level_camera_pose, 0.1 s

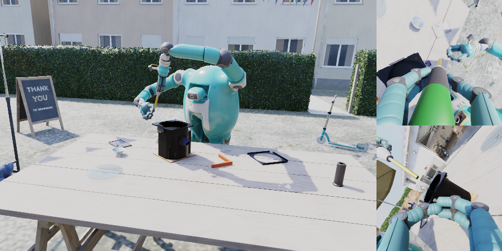R -223 374 1638, 50 18 -85, -56 81 -16, 0, tips 0 -4 128, 12 4 130, -12 4 130. L -161 187 1523, -21 92 34, -18 -38 91, 26, tips 0 21 144, 12 -23 146, -12 -22 146. Base. Camera 587, 1 26 97, 100 -3 0
R444593659550518415444581484000t500500500i500500500m500500500 L460547631479592534482462591026t500500500i500500500m500500500 B500500500

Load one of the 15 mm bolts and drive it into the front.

R444594659550518415444581484000t500503498i500498499m500498499 L460547631479592534482462591011t500481492i500518494m500516494
